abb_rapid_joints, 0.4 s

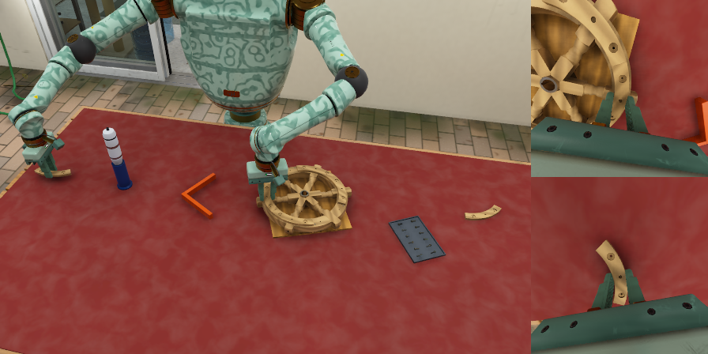R joints 69 48 -73 46 -126 88 54, 550 -499 28, 0 0 -100, 99 13 0, 22. L joints 78 37 -92 85 -131 89 45, 522 213 50, 0 -1 -100, 38 -93 1, 22. Torso joints 309. Base. Camera 1426 432 985, -71 -18 -68, -23 97 -1
T_ROB_R: MoveAbsJ [69.4,47.8,-72.7,45.6,-126.0,87.7,53.7], vmax, fine, tool0;
T_ROB_R: g_MoveTo 21.8;
T_ROB_L: MoveAbsJ [78.5,37.3,-91.5,85.1,-131.1,89.0,45.5], vmax, fine, tool0;
T_ROB_L: g_MoveTo 22.1;
Set_torso [308.6];
Set_base [0.0,0.0,0.0];

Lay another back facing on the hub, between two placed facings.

T_ROB_R: MoveAbsJ [64.7,61.1,-71.8,68.7,-126.3,87.7,63.9], vmax, fine, tool0;
T_ROB_R: g_MoveTo 0.0;
T_ROB_L: MoveAbsJ [78.5,37.3,-91.5,85.2,-131.1,89.0,45.6], vmax, fine, tool0;
T_ROB_L: g_MoveTo 37.1;
Set_base [0.0,-0.2,0.0];
